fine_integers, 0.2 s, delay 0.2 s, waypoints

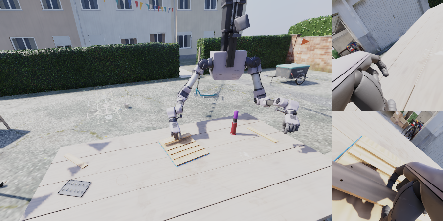R 523 -465 33, 4 0 -100, 95 31 4, 19, tips 14 24 108, 23 70 109, 5 45 63, -12 43 56, -28 40 51. L 581 276 123, 22 -20 -95, -91 29 -28, 30, tips 15 -15 108, 24 -78 110, 5 -43 74, -11 -40 66, -27 -38 59. Base. Camera 1526 -446 734, -91 -9 -41, -8 100 -5
52347,-46546,3293,18307,25160,359,1866,1428,2374,10821,2303,7027,10937,500,4452,6289,-1178,4289,5580,-2780,4042,5117,58094,27602,12316,-17705,24744,-4597,3029,1505,-1520,10837,2370,-7753,10992,500,-4346,7394,-1131,-4018,6609,-2708,-3774,5906,0,0,0

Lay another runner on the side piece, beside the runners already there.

52208,-46597,2174,18147,25170,547,499,1622,3446,10535,2205,5946,10541,500,4424,6447,-1176,4292,5573,-2755,4033,5126,58062,27580,12301,-17735,24748,-4724,3009,1511,-1560,10835,2315,-7750,11006,500,-4337,7394,-1143,-4024,6556,-2736,-3783,5917,-24,-9,-3
